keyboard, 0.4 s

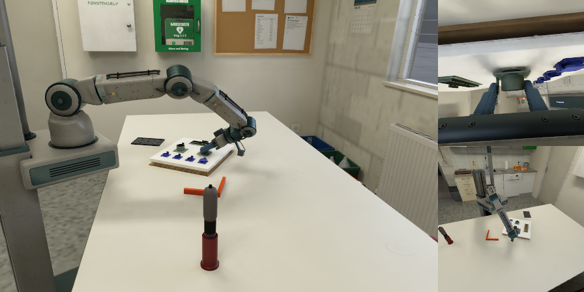R -50 507 1357, -77 54 32, -38 0 -92, 44. Base. Camera 569, 1 34 94, 100 -2 0

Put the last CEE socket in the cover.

> f5 x10
